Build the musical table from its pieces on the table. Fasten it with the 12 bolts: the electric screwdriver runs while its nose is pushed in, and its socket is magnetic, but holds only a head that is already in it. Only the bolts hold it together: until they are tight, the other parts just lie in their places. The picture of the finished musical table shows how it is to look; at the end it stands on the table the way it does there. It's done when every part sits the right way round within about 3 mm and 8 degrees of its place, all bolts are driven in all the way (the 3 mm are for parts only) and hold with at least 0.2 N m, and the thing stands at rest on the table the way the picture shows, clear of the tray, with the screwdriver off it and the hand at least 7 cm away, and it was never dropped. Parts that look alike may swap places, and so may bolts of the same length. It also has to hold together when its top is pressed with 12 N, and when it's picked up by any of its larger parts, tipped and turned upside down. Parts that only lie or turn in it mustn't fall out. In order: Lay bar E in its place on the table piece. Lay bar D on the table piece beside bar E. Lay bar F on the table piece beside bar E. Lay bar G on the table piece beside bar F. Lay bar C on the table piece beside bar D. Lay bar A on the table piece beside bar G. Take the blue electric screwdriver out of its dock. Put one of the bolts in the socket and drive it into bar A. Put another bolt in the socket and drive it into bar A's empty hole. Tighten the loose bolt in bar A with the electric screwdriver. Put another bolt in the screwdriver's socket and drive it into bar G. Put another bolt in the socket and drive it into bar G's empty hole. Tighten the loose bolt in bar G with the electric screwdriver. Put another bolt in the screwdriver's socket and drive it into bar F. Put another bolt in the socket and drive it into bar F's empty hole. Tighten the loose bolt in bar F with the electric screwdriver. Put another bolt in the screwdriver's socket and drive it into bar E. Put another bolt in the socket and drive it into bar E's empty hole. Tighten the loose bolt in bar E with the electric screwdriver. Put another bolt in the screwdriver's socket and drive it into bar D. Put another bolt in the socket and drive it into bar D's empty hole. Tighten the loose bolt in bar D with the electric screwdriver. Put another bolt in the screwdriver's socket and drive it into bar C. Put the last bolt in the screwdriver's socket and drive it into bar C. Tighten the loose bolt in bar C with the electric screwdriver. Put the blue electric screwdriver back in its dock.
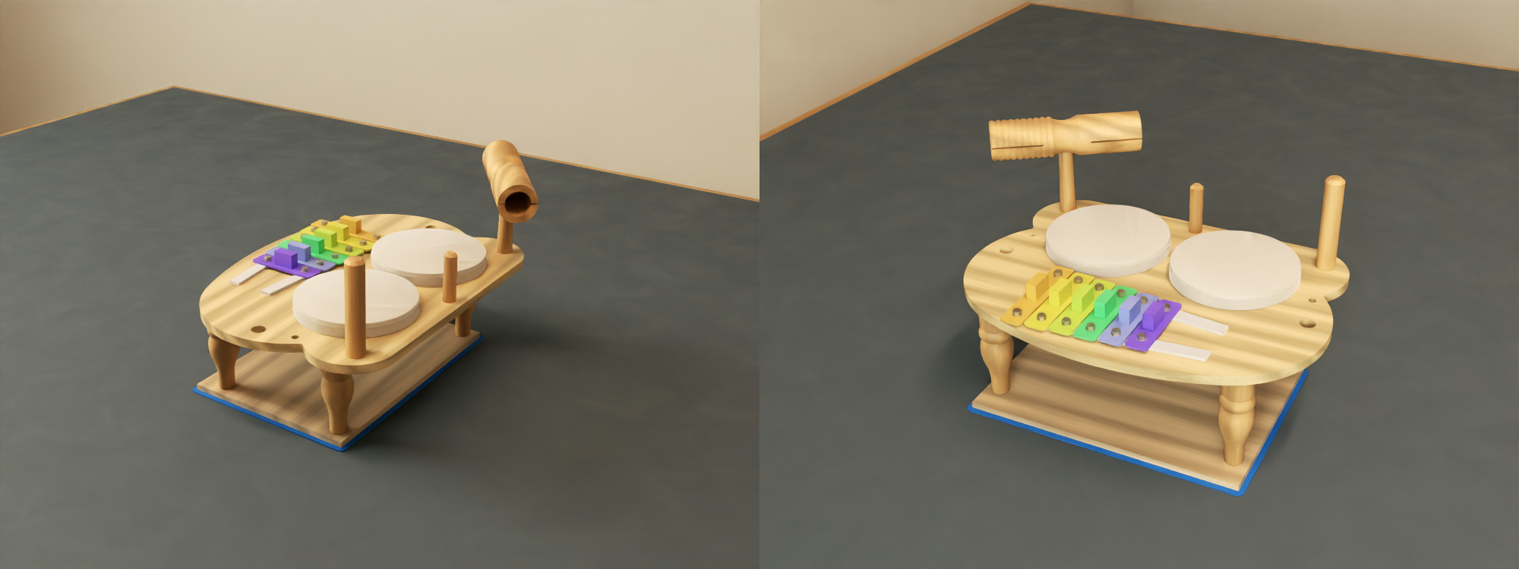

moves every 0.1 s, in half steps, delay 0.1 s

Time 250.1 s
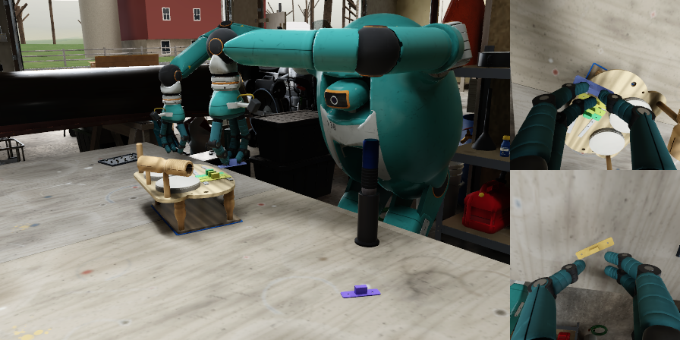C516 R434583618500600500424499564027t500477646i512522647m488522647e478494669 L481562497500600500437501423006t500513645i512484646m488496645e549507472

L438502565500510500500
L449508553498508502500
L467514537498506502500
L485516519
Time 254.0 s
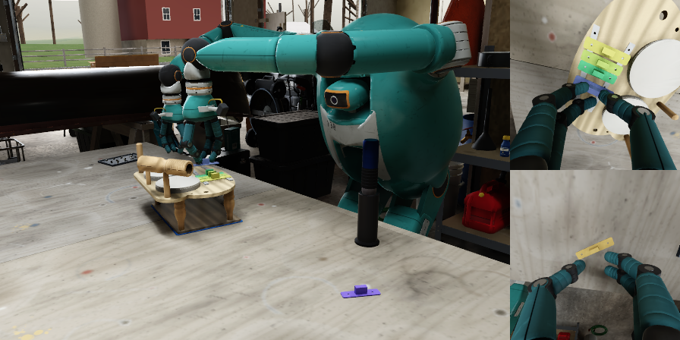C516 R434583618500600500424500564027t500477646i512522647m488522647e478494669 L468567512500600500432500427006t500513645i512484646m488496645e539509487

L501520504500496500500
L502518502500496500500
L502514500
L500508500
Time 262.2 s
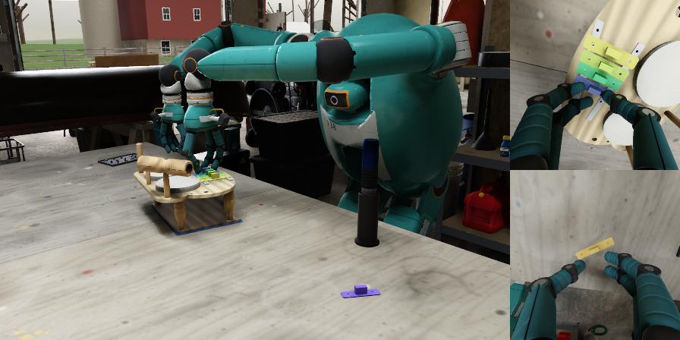C516 R434583618500600500424500564027t500477646i512522647m488522647e478494669 L468571512500600500433500426019t500519645i512477646m488490645e539512487

L500488500t500500501i500500501m500496501
L500482500i500503500m500492501
L500476500i500504500
L500472500i500504500m500494501
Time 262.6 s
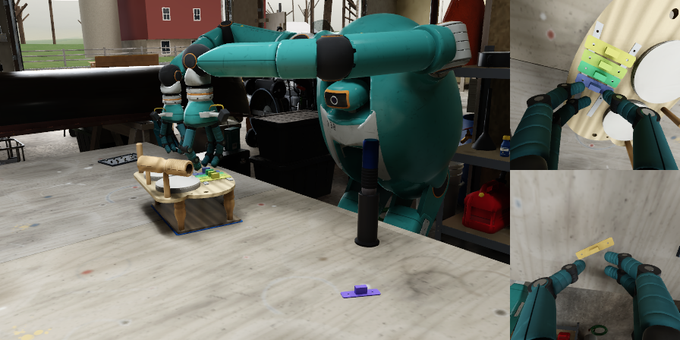C516 R434583618500600500424500564027t500477646i512522647m488522647e478494669 L468567512500600500433500426021t500519646i512479646m488483646e539510487

L500476498
L500484498t500501500
hold
L500498500
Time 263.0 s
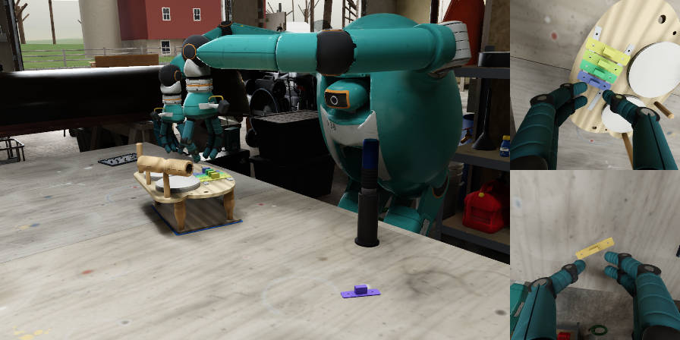C516 R434583618500600500424500564027t500477646i512522647m488522647e478494669 L468564512500600500433500426022t500520646i512481646m488481646e539508487

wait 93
L502500500
R500506500 L506500491
R500514500t500501500i500499500m500499500 L514500477500502500500
R500524498 L532498455500504500500
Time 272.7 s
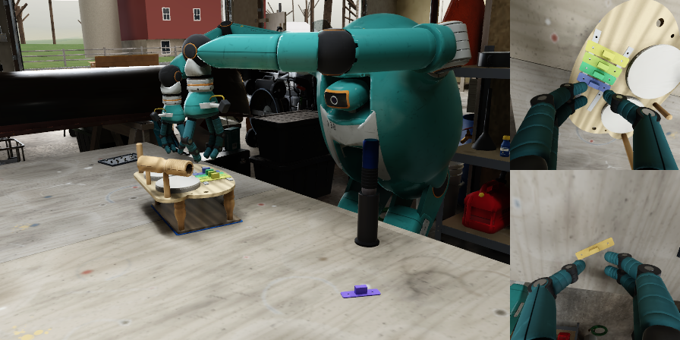C516 R434585618500600500424500564027t500478646i512522647m488521647e478495669 L470564509500600500432500426022t500520646i512481646m488481646e540508484

R500534498 L548496433500506500500i500499500m500499500
R500536498 L555498420500508500500
R500532498 L557500417502508498500
R500522500 L561500417502508498500
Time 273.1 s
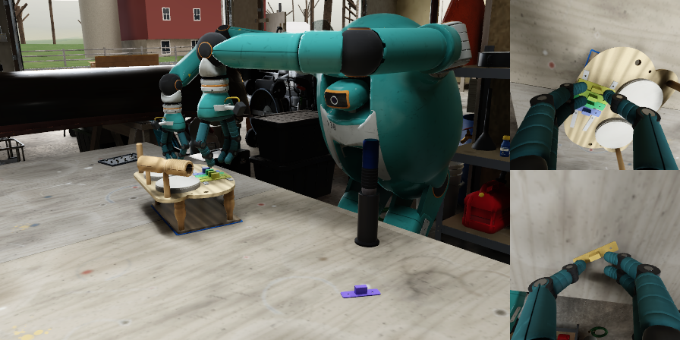C516 R434593617500600500424500564025t500478646i512521647m488521647e476498668 L483563491500600500428500430023t500520646i512480646m488481646e552508469

R500514502 L563502414500508500500t500501500m500499500
L562502412500508500500
R502504500 L563502414500508498500i500499500
L559508417500508498500
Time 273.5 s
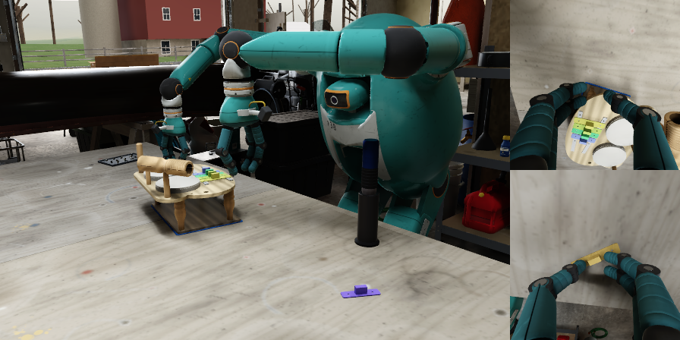C516 R434594617499600500424499564025t500478646i512521647m488521647e476499668 L495564474500600500425500434024t500521646i512480646m488480646e567508456

Rt500503500i500496500m500498500 L555514420500508500500
Rt500505500i500494500m500495500 L553520416500508500500
Rt500506500 L554524414500508498500t500501500m500499500
Rt500506500i500494500m500495500 L556524413500508498500
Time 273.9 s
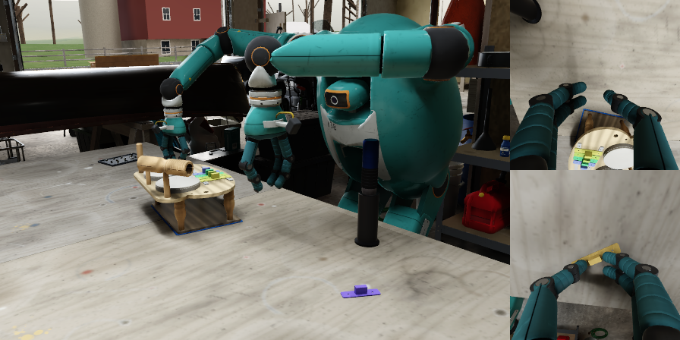C516 R434594617499600500424500564017t500482646i512516647m488517647e476499668 L508569454500600500420500440025t500522646i512480646m488479647e581509449

Rt500506500i500494500m500495500 L561522415500508500500
Rt500506500i500494499m500495500 L561522417500508500500
Rt500501499i500499499m500495500 L560522421500508500500i500499500
Rt500500499m500495500 L558524423500508500500
